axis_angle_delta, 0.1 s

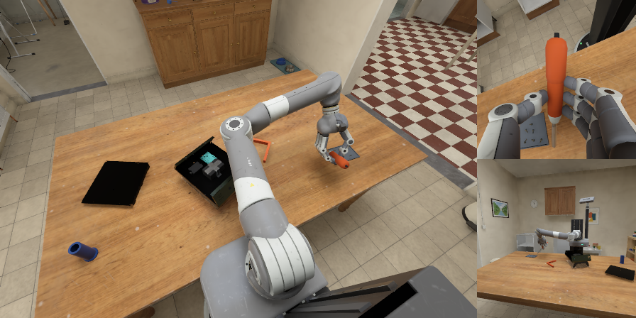R 311 -462 141, -57 0 -82, 35 90 -24, 23, tips 0 -26 175, 30 20 178, 0 20 178, -30 21 177. Base. Camera 8 124 780, 56 -26 -79, -42 -91 0

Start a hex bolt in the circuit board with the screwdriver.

position: -0.8 -2.6 -2.0; rotation: -0.27 -0.56 -0.78 4.7; gripper: 0.8; thumb: 0.0 2.2 -0.8; index: 0.0 -1.1 -0.4; middle: 0.0 -1.3 -0.4; ring: 0.0 -1.3 -0.5
base: 0.0 0.0 0.0
